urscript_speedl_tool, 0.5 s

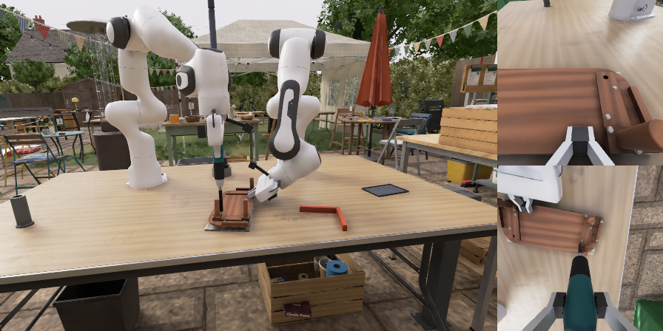R -96 149 758, 1 100 0, 8 0 -100, 31. L 0 346 916, -85 52 8, 10 1 99, 0. Camera 380, -1 25 97, 100 3 0

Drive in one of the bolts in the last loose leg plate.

speedl(in_tool([-0.006, 0.002, -0.001, 0.00, 0.00, 0.00]), a=5) # right
rq_move(186) # right
speedl(in_tool([0.000, 0.000, 0.000, 0.00, 0.00, 0.00]), a=5) # left
rq_move(255) # left
